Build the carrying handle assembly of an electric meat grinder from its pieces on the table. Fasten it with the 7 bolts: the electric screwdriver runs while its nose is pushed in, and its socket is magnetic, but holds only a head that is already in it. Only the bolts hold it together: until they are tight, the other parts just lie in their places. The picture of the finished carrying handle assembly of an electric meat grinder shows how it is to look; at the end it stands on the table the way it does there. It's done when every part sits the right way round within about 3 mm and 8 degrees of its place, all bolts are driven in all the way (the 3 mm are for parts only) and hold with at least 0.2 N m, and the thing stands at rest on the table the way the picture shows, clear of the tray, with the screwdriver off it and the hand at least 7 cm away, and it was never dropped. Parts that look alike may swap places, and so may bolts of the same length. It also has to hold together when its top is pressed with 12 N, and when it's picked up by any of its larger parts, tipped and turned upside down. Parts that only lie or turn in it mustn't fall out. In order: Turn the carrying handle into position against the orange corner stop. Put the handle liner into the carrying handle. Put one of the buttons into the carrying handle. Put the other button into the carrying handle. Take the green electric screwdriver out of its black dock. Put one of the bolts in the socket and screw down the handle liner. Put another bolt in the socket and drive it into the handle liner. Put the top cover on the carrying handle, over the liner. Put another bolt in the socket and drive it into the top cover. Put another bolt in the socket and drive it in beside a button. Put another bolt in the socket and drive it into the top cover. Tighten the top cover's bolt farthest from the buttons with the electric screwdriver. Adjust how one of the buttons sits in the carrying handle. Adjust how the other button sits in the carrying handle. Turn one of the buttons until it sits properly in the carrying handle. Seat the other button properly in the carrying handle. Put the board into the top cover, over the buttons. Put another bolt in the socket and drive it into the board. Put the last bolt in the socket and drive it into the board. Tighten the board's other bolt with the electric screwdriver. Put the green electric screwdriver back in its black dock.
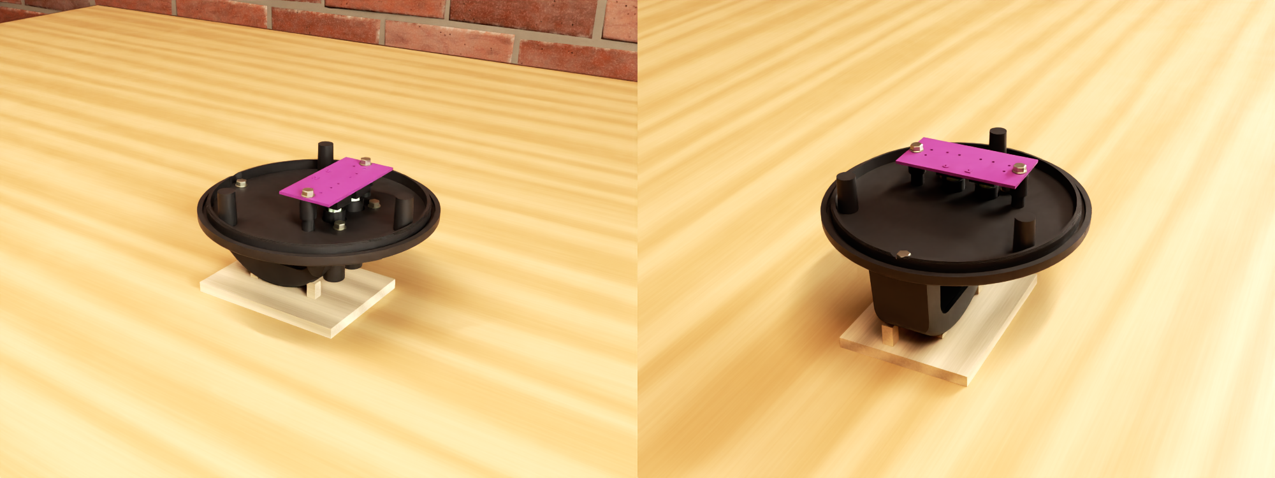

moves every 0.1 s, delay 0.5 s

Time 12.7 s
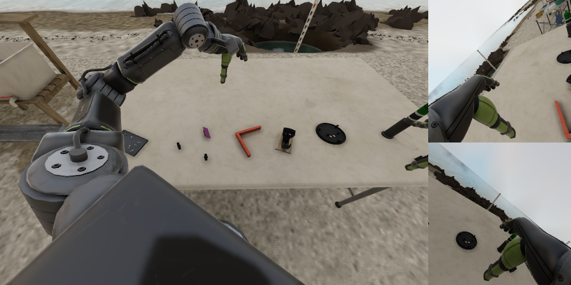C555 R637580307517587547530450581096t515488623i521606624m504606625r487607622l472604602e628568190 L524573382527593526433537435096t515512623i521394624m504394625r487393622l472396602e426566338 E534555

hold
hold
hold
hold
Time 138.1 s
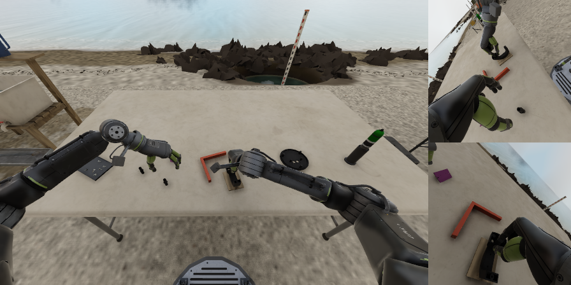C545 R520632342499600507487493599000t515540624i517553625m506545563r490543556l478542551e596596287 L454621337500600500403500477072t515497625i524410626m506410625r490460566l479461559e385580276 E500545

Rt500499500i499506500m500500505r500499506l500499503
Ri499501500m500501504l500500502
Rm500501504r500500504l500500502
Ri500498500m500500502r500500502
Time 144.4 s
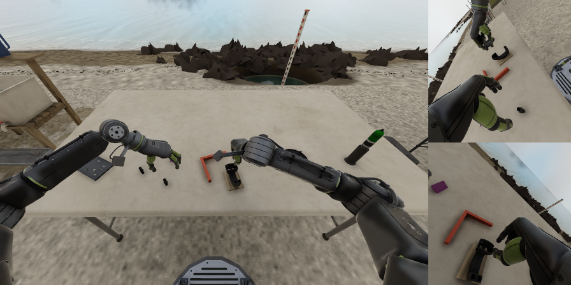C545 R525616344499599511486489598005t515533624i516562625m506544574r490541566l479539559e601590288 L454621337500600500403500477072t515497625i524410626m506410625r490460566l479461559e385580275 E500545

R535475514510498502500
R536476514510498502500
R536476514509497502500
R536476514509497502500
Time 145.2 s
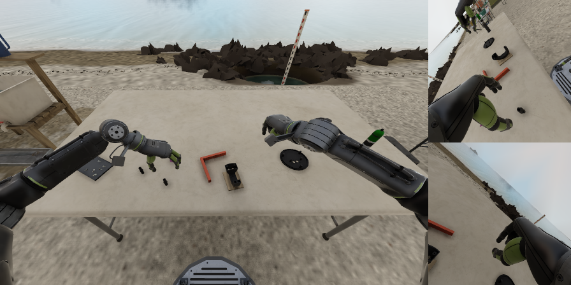C545 R555595358492593537480462590005t515533624i516562625m506544574r490541566l479539559e623575270 L454621337500600500403500477072t515497625i524410626m506410625r490460566l479461559e384580276 E500545

hold
hold
hold
hold
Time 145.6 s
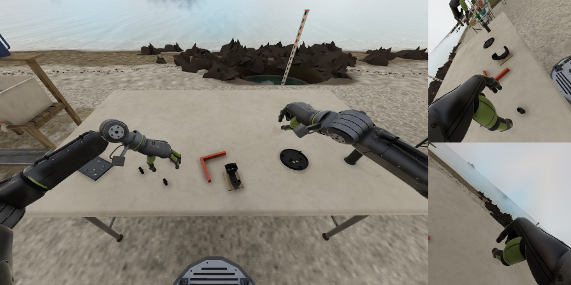C545 R568586364488588547478452585005t515533624i516562625m506544574r490541566l479539559e628570263 L454621337500600500403500477072t515497625i524410626m506410625r490460566l479461559e384580276 E500545

hold
hold
Lt500502500i498497500m499507498
Lt500507500i496492500m498527489
Lt500512499i494487499m499539471
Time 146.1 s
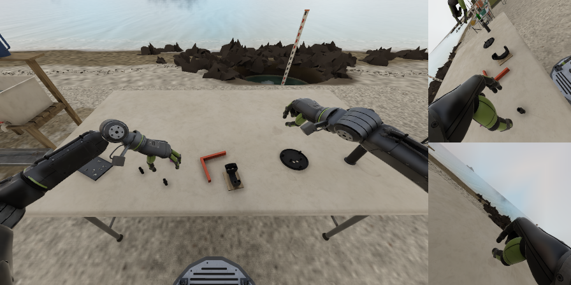C545 R569585364487587548478450584005t515533624i516562625m506544574r490541566l479539559e628570262 L454621337500600500403500477072t515497625i524410626m506410625r490460566l479461559e384580276 E500545

Lt500513499i494491499m501536460
Li495493498m502519462
hold
Lt500502500
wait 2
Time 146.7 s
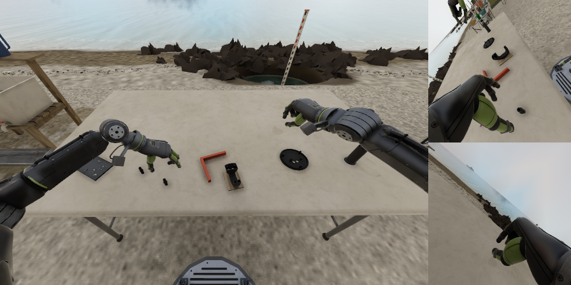C545 R569585364487587548478450584005t515533624i516562625m506544574r490541566l479539559e628570263 L454621337500600500403500477069t515508624i518397625m505450597r490460566l479461559e384580276 E500545

hold
Lt500491502i500508502
L501498500t500484502i500518502
L502497502t500485501
L505500508t500490500i500512500
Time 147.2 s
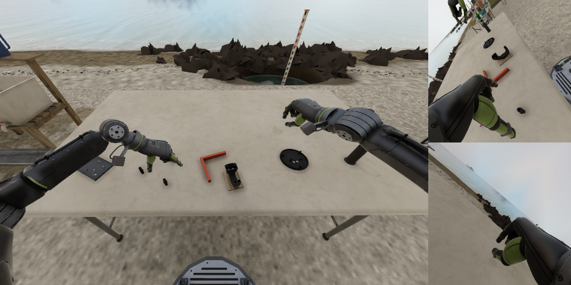C545 R569585364487587548478450584005t515533624i516562625m506544574r490541566l479539559e628570263 L454621337500600500403500477072t515512623i515394624m506456575r490460566l479461559e384580276 E500545

L507505514t500491500i500510500
R500499499 L510511519500499500500t500488500i500511500
L511515522t500489500i500511500
L512518523t500491500i500512500
L512519523501499500500t500492500i500512500
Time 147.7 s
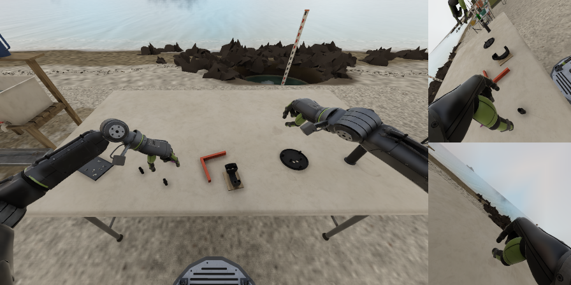C545 R569585364487587548478450584005t515533624i516562625m506544574r490541566l479539559e628570263 L454621338500600500403500477048t515497625i515411626m506456575r490460566l479461559e386581277 E500545

L511518521t500491500i500506500
L509518518t500490500i500506500
L506514511t500494498i500509498m500500499
L504509505t501486496i502518495m500500497r500500497l500500498
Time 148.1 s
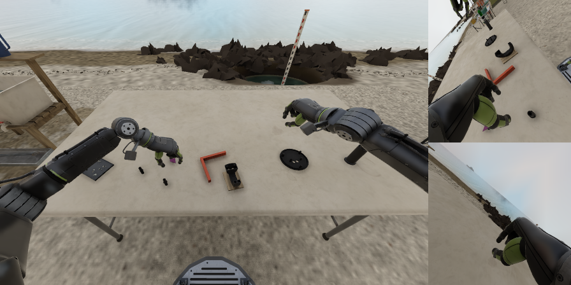C545 R569585364487587548478450584005t515533624i516562625m506544574r490541566l479539559e628570262 L459626347500600499403500476029t515485625i515424626m506456575r490460566l479461559e393585284 E500545

L502504501t502480493i503521492l501500497
L500501500500499500500t501486496i502512495m500500497r500500497
Lt499508503i498486504m500500502r500500502l500500502
L499499499m500500502r500500502l500500502
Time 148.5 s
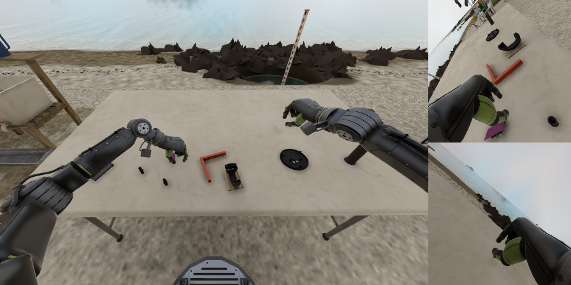C545 R569585364487587548478450584005t515533624i516562625m506544574r490541566l479539559e628570262 L463635356500600499403500475014t515474625i515434626m506456575r490460566l479461559e401588289 E500545

hold
Lt500503501m500500501r500500501l500500501
hold
hold
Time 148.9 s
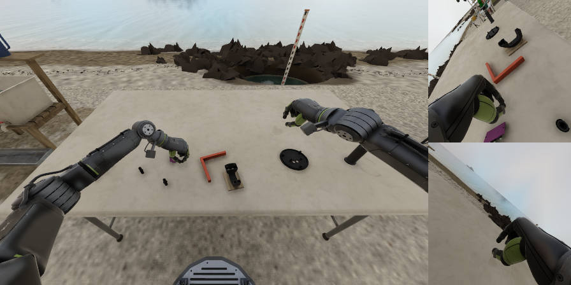C545 R569585364487587548478450584005t515533624i516562625m506544574r490541566l479539559e628570262 L464637357500600499403500474000t516462621i517450621m506456571r490460563l479461557e402589289 E500545

hold
hold
hold
hold
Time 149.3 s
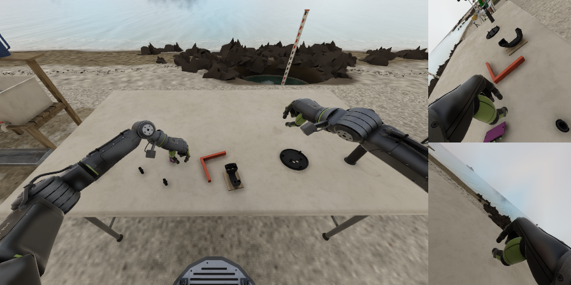C545 R569585364487587548478450584005t515533624i516562625m506544574r490541566l479539559e628570262 L464637357500600500403500474009t515471624i516436625m506456574r490460566l479461559e402589289 E500545

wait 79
L499498499
L500490499
L500482499500498500500
L498480496500491500500
L496484492500483500500
L494491489500475500500
L494496488501471499500
L494498488501469499500
L493499489500469500500
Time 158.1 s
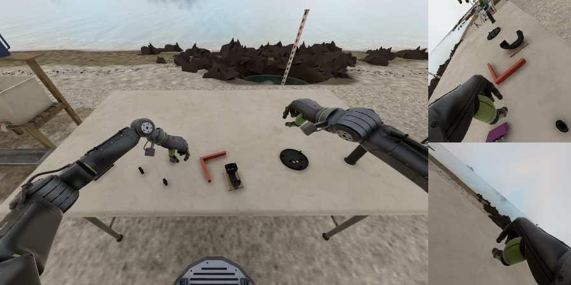C546 R569585364487587548478450584005t515533624i516562625m506544574r490541566l479539559e628570262 L464632356500600499404500471009t515471624i516436625m506456574r490460566l479461559e400587289 E500545

L493499489499469500500
L494499488500468500500e495503492
Re501496500 L493499488500468500500
L494500488500469500500
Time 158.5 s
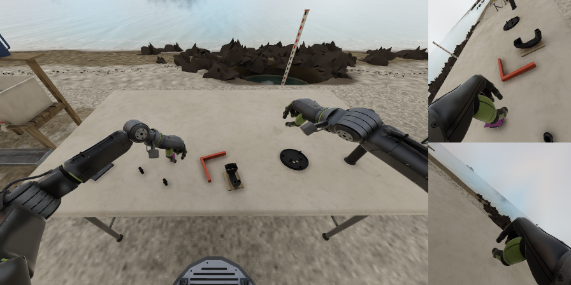C545 R569585364487587548478450584005t515533624i516562625m506544574r490541566l479539559e628570262 L462629352500600500421500438009t515471624i516436625m506456574r490460566l479461559e392586281 E500545

L494499489500469500500
L495499488500468500500
L494499488500468500500
L494500488500469500500
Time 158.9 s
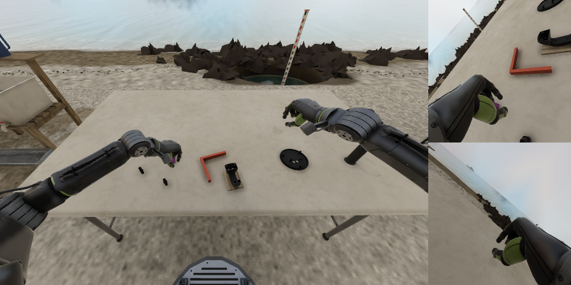C545 R569585364487587548478450584005t515533624i516562625m506544574r490541566l479539559e628569262 L459629348500600500458500409009t515471624i516436625m506456574r490460566l479461559e389588277 E500545

L494500488499469500500
L494500488499469500500
L494499488499469501500
L494499489499470501500e517503513
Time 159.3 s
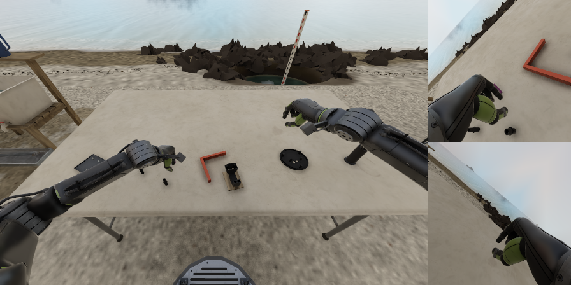C545 R569585364487587548478450584005t515533624i516562625m506544574r490541566l479539559e628569262 L457629343500600500503500400009t515471624i516436625m506456574r490460566l479461559e393593277 E500545

L496500490499474500500e502474525
L496500492499478500500e493452531
L493499493499480501500e495450529
L494501493499480500500e501458524
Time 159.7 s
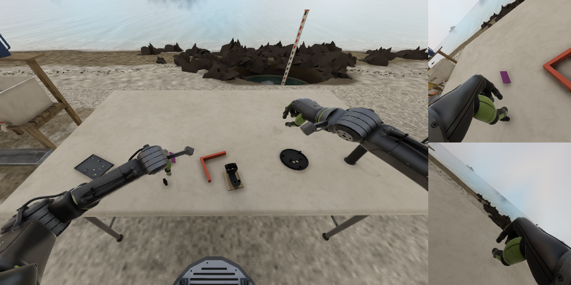C545 R569585364487587548478450584005t515533624i516562625m506544574r490541566l479539559e628569262 L454629338501600501548500412009t515471624i516436625m506456574r490460566l479461559e401600280 E500545

L494504491499478500500e505468519
L496508493499483500500e506479513
L498512496e504488508
L499511498500498500500e502494504
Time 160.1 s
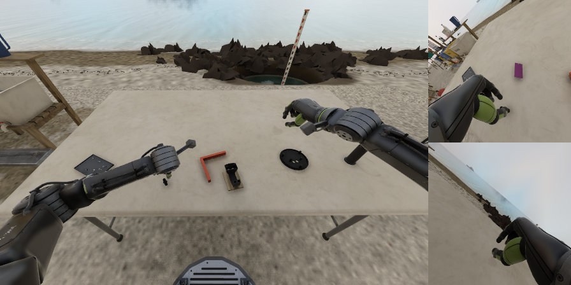C545 R569585365487587548478450584005t515533624i516562625m506544574r490541566l479539559e628569262 L452629335500600501576500435009t515471624i516436625m506456574r490460566l479461559e400584291 E500545

L499506499
L499502500e501496502
hold
hold
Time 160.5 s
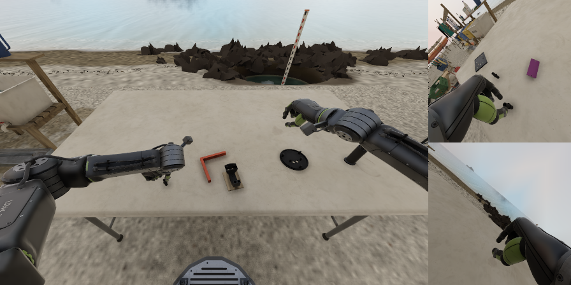C545 R569585364487587548478450584005t515533624i516562625m506544574r490541566l479539559e628569262 L450632332500600500590500457009t515471624i516436625m506456574r490460566l479461559e402575297 E500545

hold
hold
hold
hold
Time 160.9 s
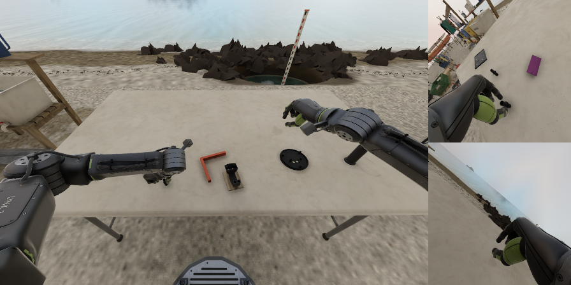C545 R569585364487587548478450584005t515533624i516562625m506544574r490541566l479539559e628569262 L450635332499600500591501458009t515471624i516436625m506456574r490460566l479461559e403574297 E500545

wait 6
Lt500495500i500503500
hold
Lt500495500i500504500
Lt500495500i500504500
Lt500496500i500504500
Li500502500
Lt500497499i500503499m500500499r500500499l500500499
